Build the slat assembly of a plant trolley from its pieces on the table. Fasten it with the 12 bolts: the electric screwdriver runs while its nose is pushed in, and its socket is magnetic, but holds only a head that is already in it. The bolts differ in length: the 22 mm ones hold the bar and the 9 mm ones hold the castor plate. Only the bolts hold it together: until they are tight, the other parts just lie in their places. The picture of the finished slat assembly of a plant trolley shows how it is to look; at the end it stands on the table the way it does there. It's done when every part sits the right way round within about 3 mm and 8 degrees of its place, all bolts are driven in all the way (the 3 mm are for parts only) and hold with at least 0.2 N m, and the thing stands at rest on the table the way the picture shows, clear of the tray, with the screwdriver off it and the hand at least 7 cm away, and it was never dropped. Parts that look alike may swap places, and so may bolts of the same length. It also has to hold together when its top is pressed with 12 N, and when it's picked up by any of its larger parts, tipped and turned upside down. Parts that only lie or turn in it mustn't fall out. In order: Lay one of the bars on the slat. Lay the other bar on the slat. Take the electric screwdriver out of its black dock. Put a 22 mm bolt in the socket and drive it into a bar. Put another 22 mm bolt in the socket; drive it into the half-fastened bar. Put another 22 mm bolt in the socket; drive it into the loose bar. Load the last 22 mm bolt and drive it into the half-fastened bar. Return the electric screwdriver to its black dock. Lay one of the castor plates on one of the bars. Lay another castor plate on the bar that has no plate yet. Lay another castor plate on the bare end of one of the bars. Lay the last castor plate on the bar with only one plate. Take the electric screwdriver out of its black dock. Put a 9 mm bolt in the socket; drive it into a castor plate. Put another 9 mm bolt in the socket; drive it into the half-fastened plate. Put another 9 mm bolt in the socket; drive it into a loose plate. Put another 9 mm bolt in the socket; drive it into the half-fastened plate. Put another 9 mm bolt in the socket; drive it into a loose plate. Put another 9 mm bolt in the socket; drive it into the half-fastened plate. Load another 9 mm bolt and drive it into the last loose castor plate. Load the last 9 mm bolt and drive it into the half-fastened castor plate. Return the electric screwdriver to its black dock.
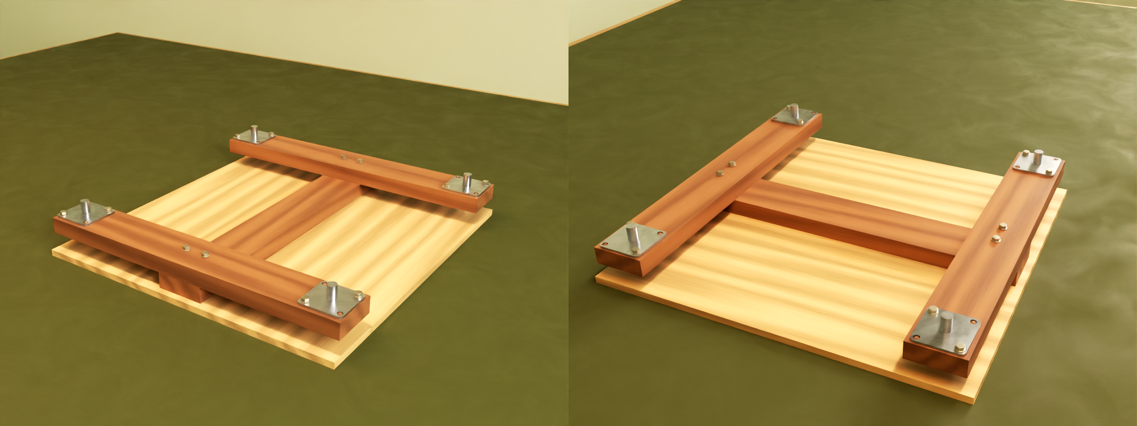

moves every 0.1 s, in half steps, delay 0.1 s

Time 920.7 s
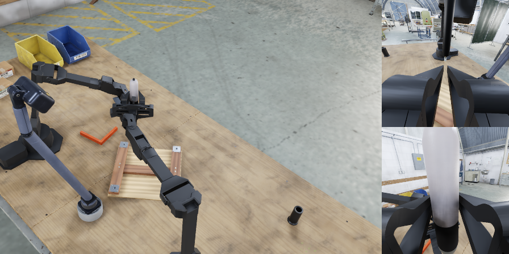C543 R466725528494499600600507506032 L467768522539522410408497460005

hold
hold
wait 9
L501486501499500496508
R507450487 L497480506500500494500
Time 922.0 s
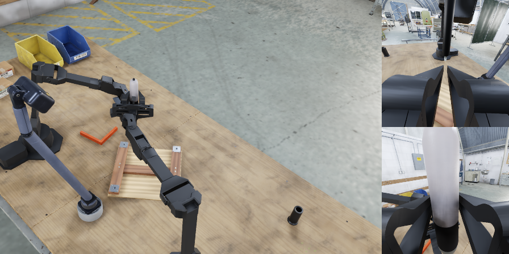C543 R466725528494499600600507506032 L467768522539522410408497460005

R506452486508498503500 L491472511502500493500
R507452487 L487468521
L484466532
R510450487510500504500 L478462546500498492500
